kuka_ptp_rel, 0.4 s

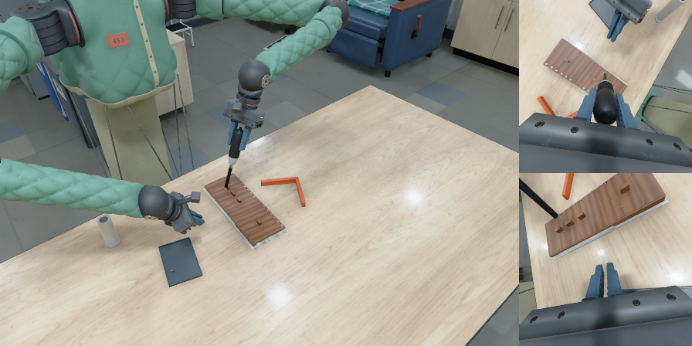R joints 88 47 -119 110 -70 33 -31, 657 -104 819, -8 61 -79, 95 -19 -24, 7. L joints 82 50 -90 125 -94 68 3, 614 81 990, 1 -36 -93, -95 -30 11, 32. Torso joints 716. Base. Camera 1422 -450 1693, -61 46 -65, 62 78 -2

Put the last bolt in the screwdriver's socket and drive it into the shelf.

R: PTP_REL {A1 5.33, A2 -4.09, A3 -5.34, A4 -4.80, A5 -1.11, A6 12.47, A7 24.43}
R: GRIP(8.7)
L: PTP_REL {A1 1.77, A2 -2.30, A3 -3.13, A4 1.80, A5 -3.82, A6 9.77, A7 28.57}
L: GRIP(0.0)
SET_torso({t1 12.2})
